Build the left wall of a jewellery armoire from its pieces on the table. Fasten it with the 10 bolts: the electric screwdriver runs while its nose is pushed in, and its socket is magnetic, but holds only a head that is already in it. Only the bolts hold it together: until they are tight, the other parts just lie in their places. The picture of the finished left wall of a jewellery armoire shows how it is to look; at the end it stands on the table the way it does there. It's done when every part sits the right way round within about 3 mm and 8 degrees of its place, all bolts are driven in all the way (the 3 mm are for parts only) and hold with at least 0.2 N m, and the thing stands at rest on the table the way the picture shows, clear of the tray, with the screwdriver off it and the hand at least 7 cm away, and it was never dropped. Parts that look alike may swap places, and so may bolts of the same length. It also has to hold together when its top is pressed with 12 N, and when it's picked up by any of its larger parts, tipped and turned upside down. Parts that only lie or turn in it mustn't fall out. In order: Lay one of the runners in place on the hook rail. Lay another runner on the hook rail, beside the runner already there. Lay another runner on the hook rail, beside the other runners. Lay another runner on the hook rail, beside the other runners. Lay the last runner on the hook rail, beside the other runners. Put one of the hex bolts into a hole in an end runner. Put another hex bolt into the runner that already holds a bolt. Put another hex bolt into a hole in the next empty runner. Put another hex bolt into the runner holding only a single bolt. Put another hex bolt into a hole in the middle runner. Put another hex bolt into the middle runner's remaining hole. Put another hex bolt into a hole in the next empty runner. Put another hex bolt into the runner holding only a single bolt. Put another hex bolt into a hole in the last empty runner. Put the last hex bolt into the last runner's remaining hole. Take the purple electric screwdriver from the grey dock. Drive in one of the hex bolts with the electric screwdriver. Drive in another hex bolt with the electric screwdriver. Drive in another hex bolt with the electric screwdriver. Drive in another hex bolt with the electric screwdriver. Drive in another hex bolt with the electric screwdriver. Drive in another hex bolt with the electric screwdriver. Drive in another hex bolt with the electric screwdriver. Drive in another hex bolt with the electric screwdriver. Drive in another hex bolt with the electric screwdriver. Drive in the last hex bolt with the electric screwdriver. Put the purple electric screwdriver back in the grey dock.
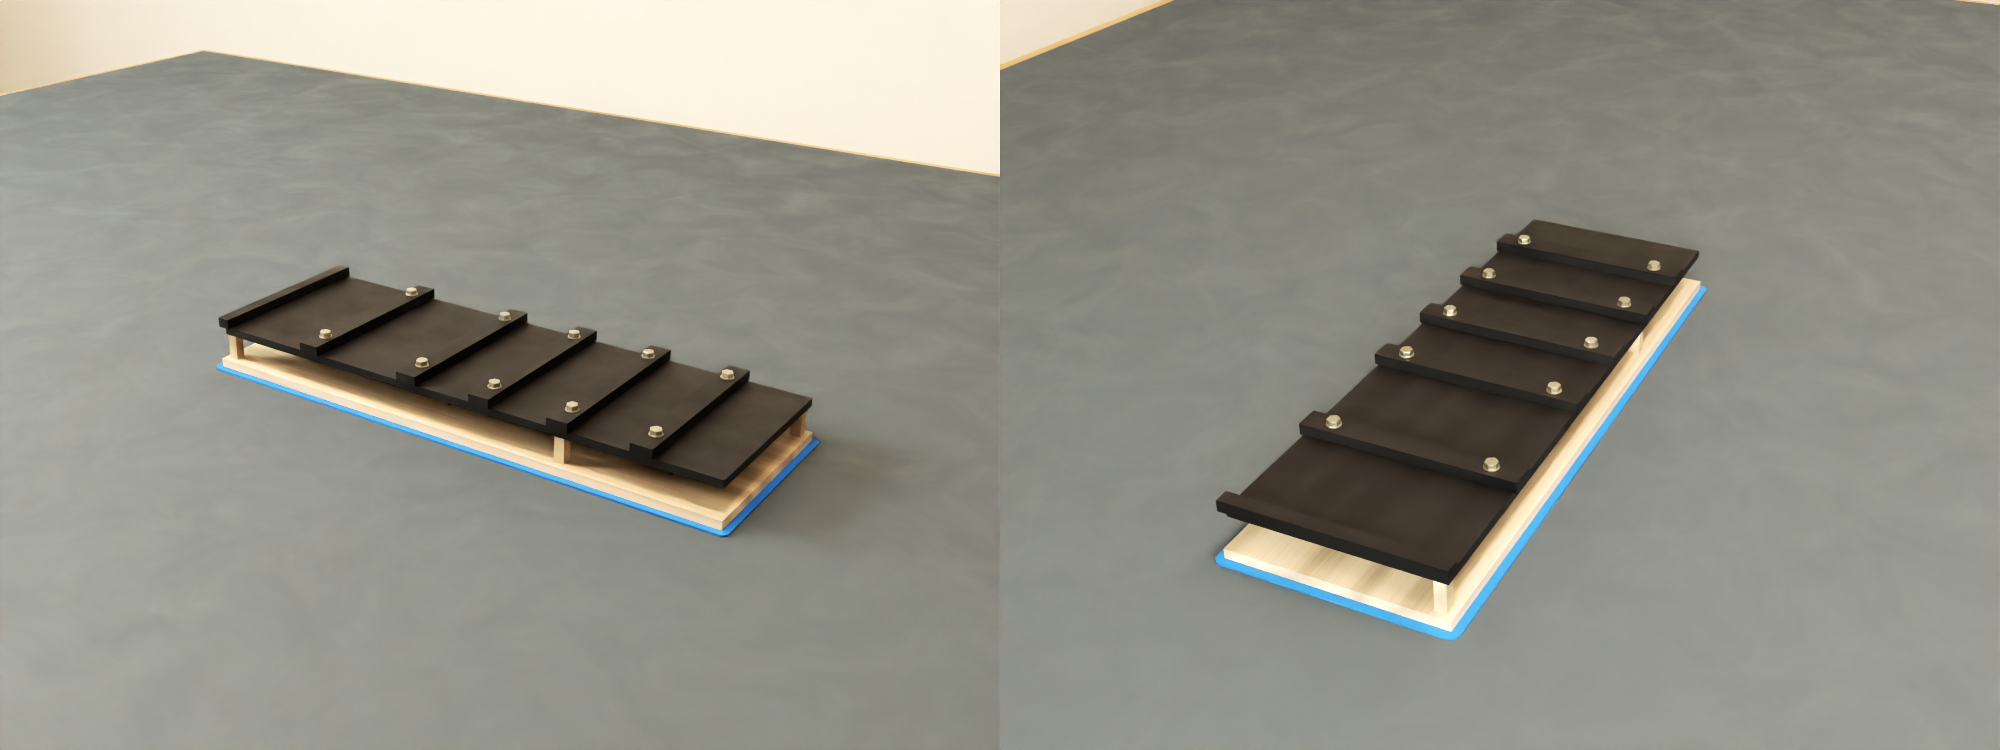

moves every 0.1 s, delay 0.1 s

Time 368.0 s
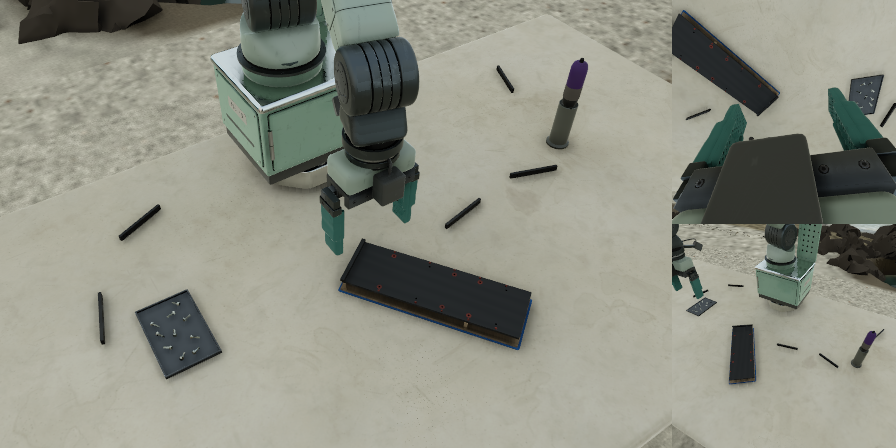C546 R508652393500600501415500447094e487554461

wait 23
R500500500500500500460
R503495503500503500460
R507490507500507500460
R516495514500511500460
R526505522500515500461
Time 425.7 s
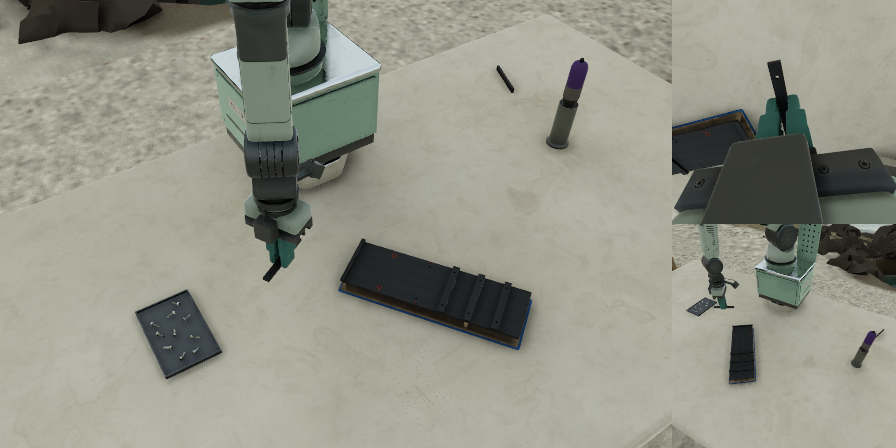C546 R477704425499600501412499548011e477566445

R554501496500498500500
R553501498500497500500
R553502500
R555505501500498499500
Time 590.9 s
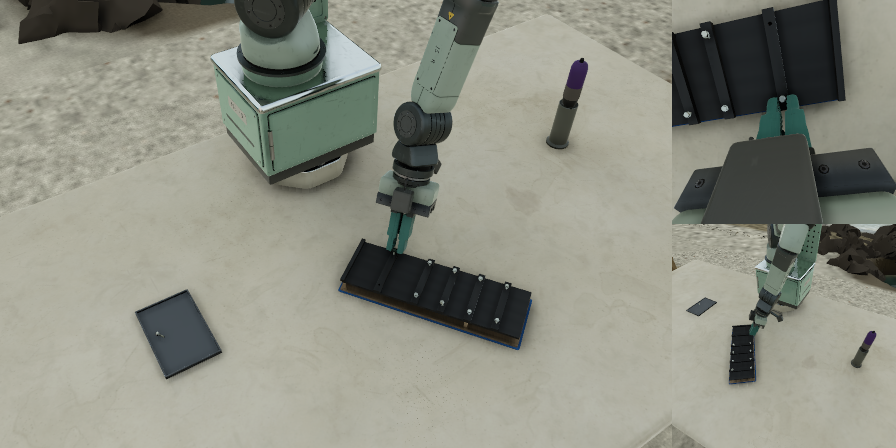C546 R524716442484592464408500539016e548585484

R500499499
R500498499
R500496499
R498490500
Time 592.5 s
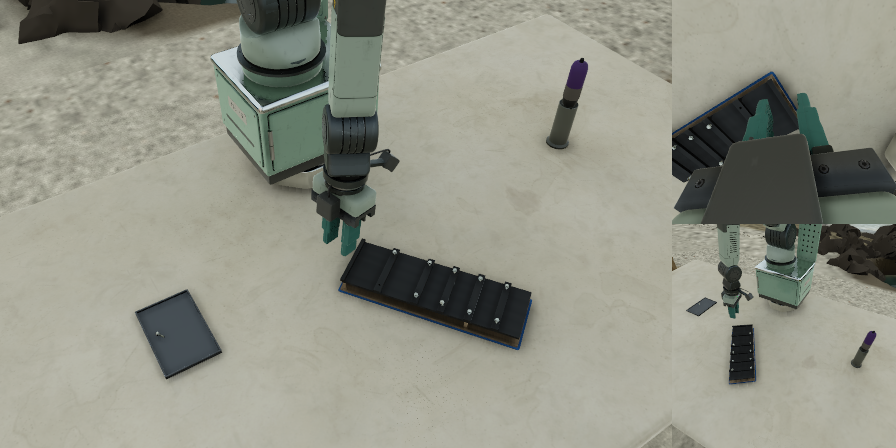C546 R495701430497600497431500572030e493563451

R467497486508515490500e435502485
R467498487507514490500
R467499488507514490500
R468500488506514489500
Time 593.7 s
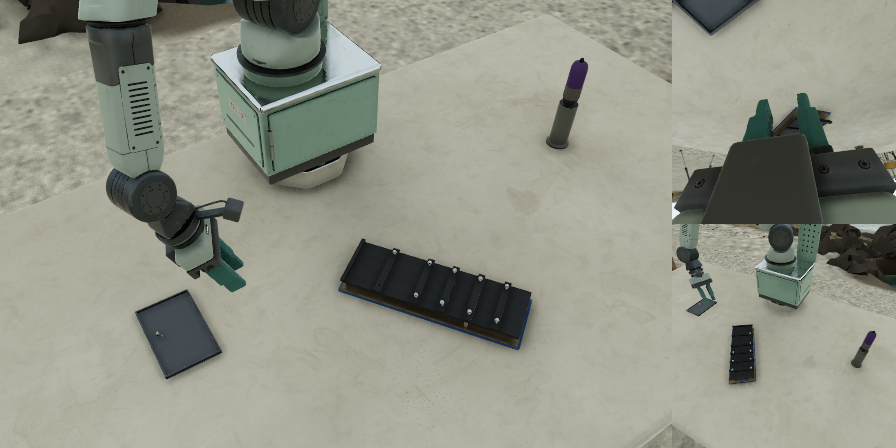C546 R456701414546588508483500599030e434577447

R467505487500514488500
R468507487500514488500e463528511
R470508487499514488500
R470511488498514487500
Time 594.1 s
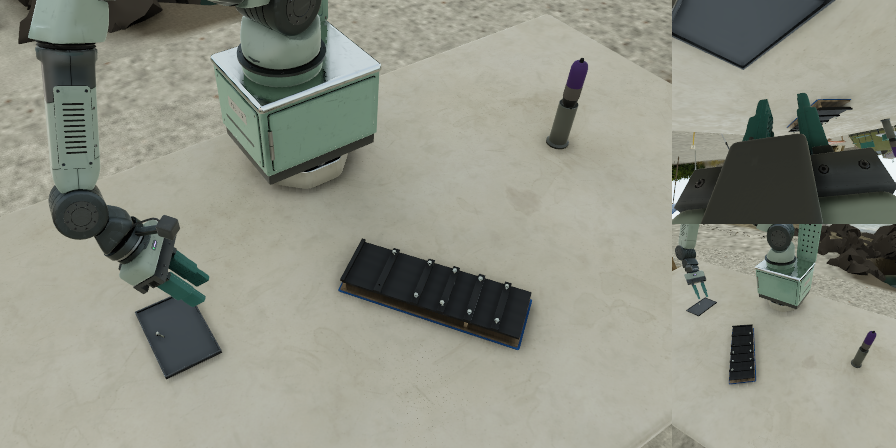C546 R442703408562579498504500600030e418588450

R472514489498514487500
R475518491497514488500
R477521492497514488500
R484519494497512490500
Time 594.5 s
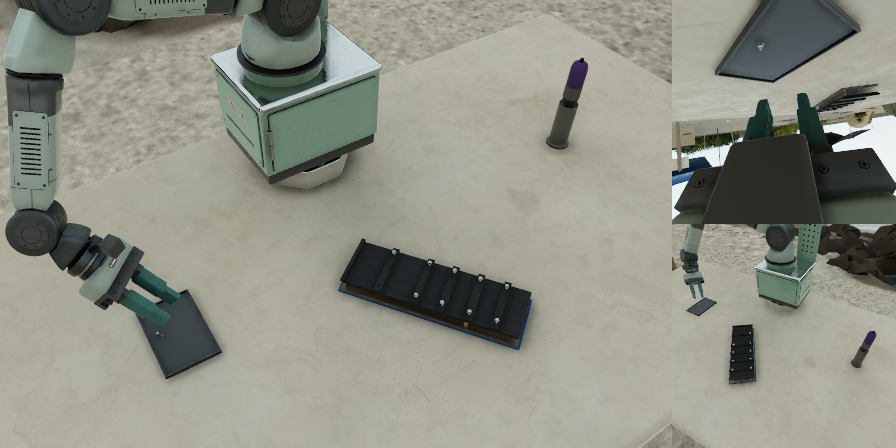C546 R429710403574564480526500596030e402607457

R491517496497510492500
R497510498498506496500
hold
hold
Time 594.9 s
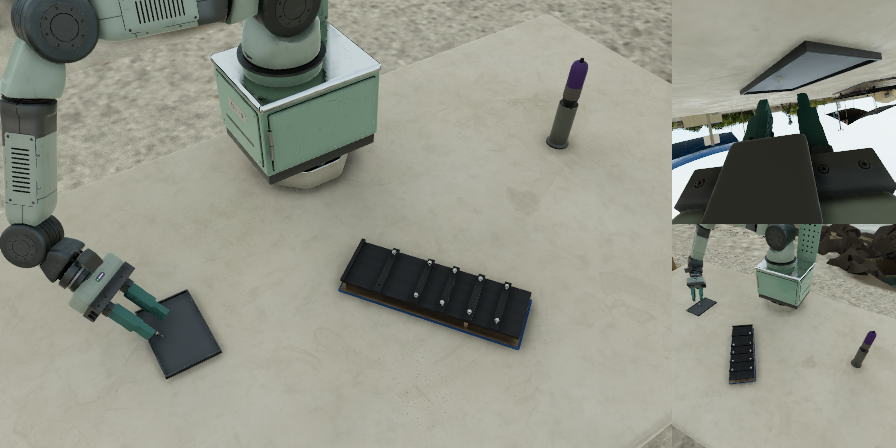C546 R425716402577556469537500593030e398614460

hold
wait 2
R499500500500500500481
R499503500
R500506500500499500500
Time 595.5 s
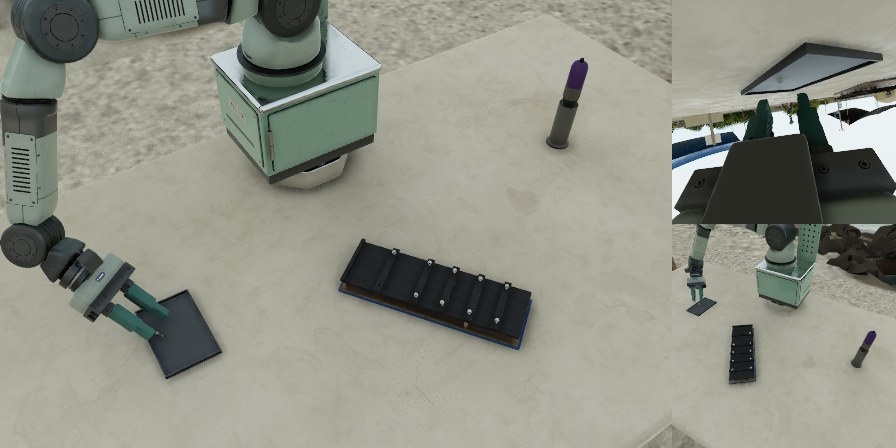C546 R425716401577556469538500593029e398615460

R501506500
R500505500500499500500
R500506501500499500500
R501506501
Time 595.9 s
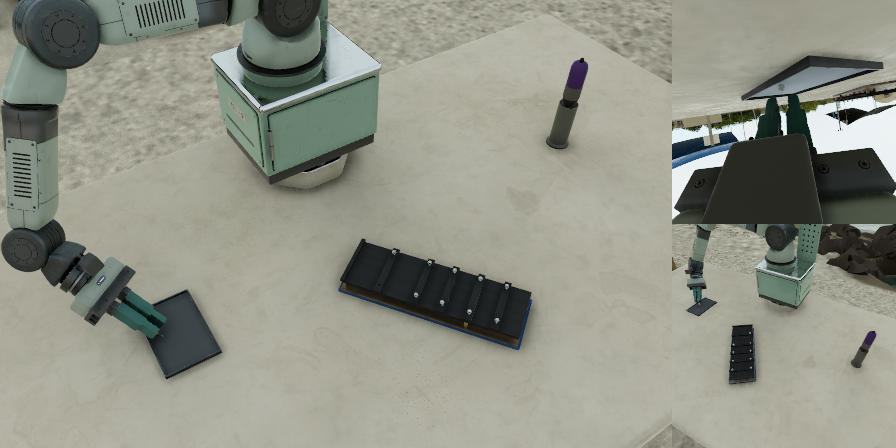C546 R425718402577556470536500593011e398617459

R501505501500499500500
R500504500
R499503500
R499503500
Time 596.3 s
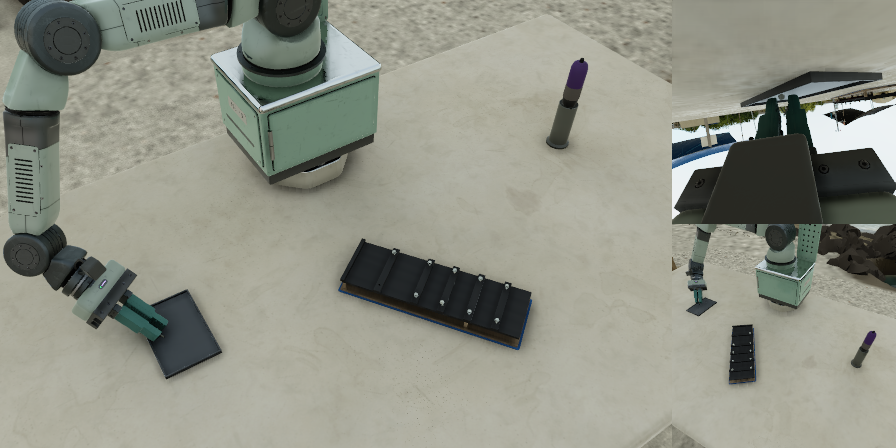C546 R425720402578556471535500594011e398619459

R500502500
R500502500
R500502500500500500489
hold
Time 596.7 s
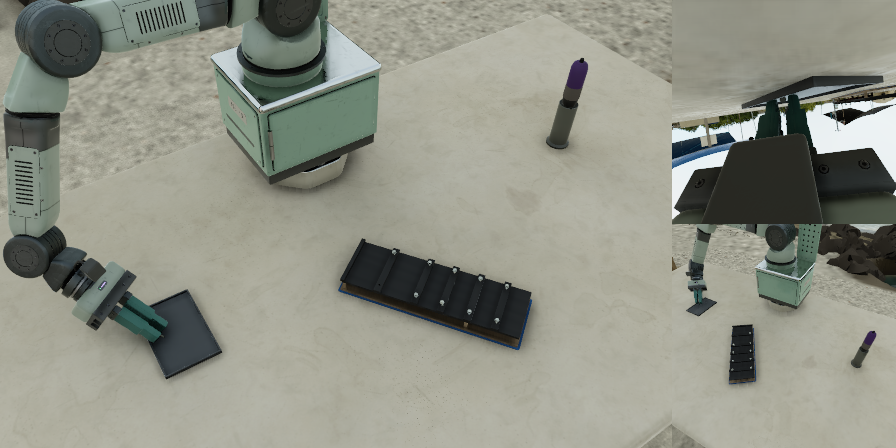C546 R425721402578556471535500594011e398619459

hold
hold
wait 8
R501502501500500500515
R501502501500500500505
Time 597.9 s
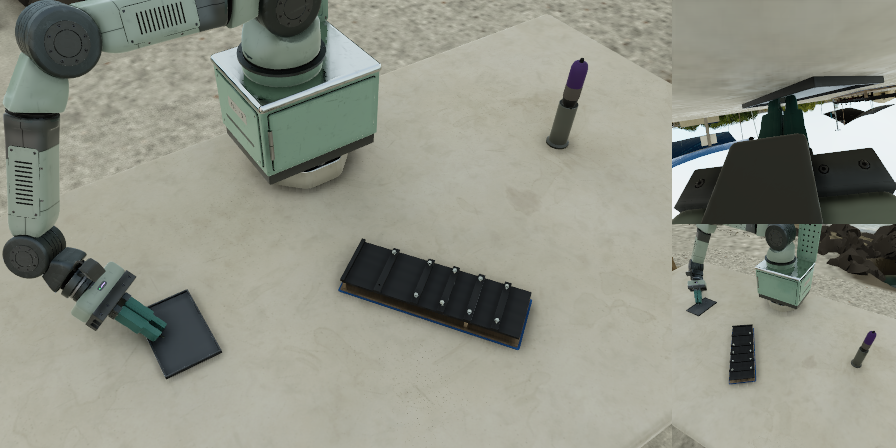C546 R425721402578555471535500594006e398620459

hold
hold
hold
hold
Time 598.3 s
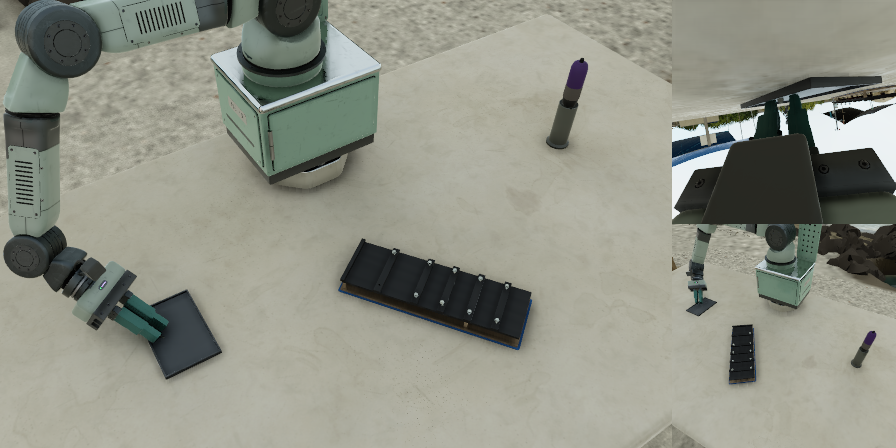C546 R425721402578555471535500594011e398620459

hold
R500500501
R500497501
R500494500
R500491499
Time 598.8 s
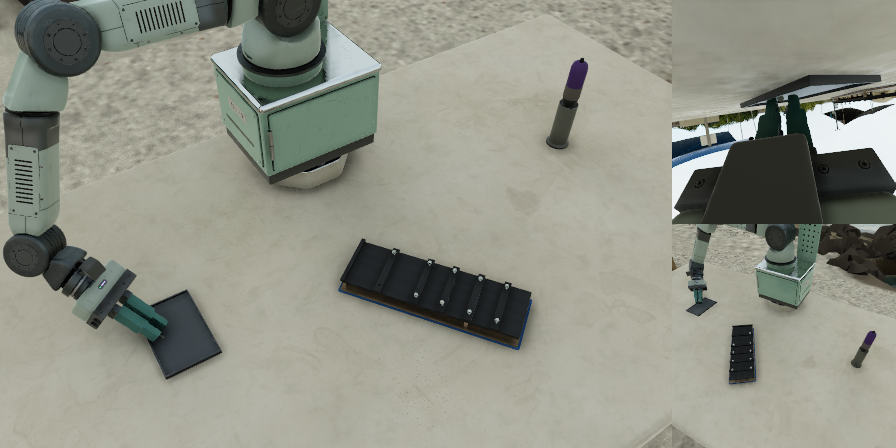C546 R425720402578555471535500594011e398618459

R501488499
R501486499500500500519
R502487499
R501493499
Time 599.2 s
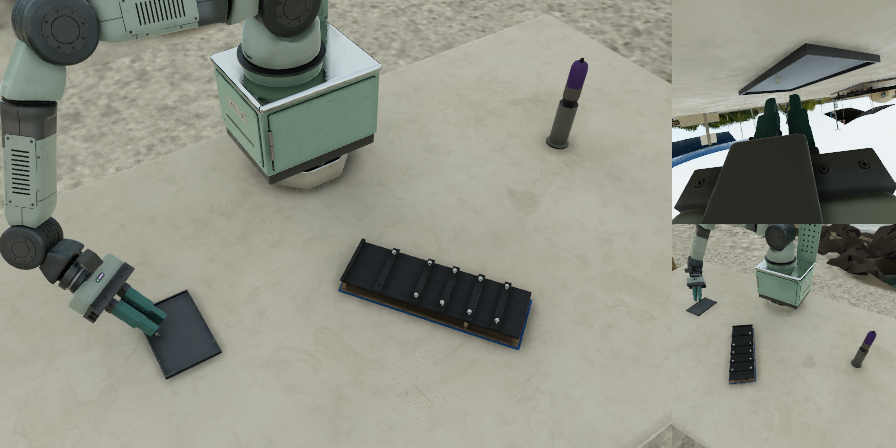C546 R425715402578556471535500594021e398615459

R501503499
R500509499
R500506500500499500500
hold
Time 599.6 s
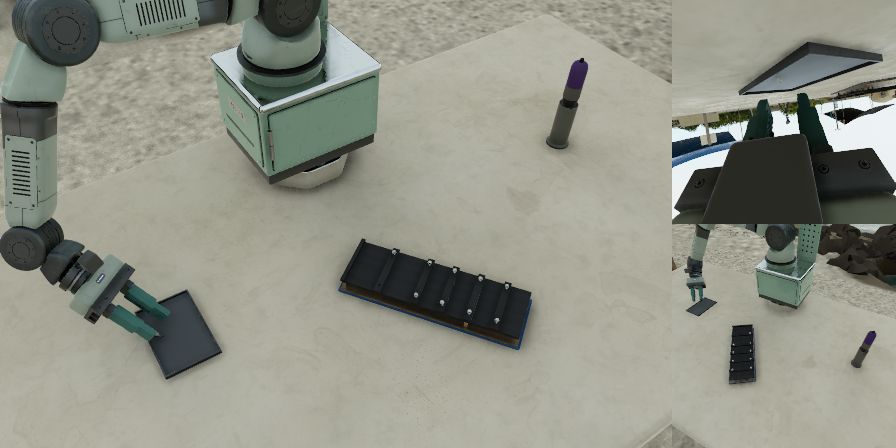C546 R426716401578555471535500594030e399615459

hold
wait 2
R500501500500500500480
R500503500500499500500
R499505500
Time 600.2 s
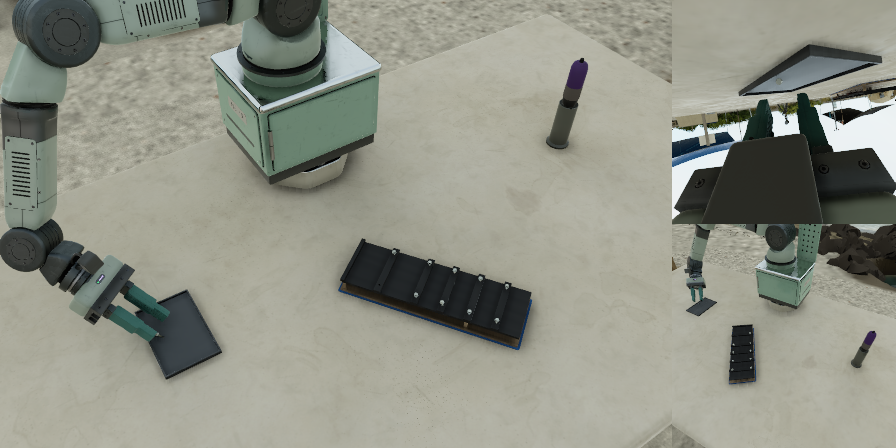C546 R425716401578556471534500594020e399616459

R499505500500498500500
R499506501
R499505500500499500500
R499505500
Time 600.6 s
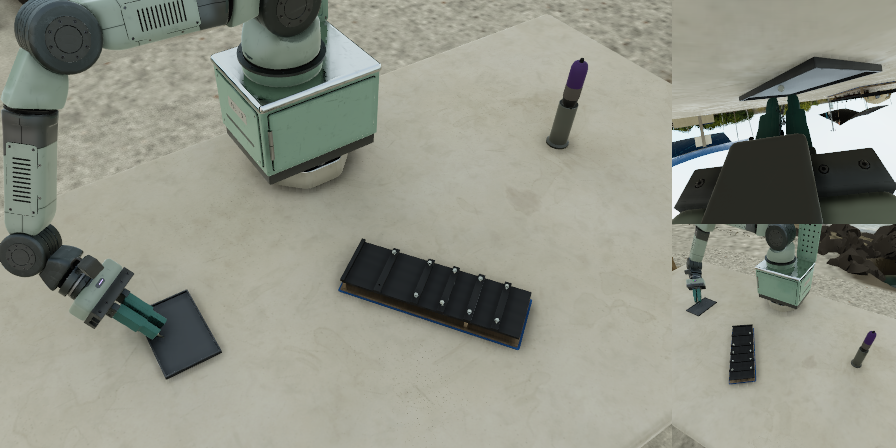C546 R425718401579556473532500595010e399618458

R500504500
R500504501
R500504500
R500503500
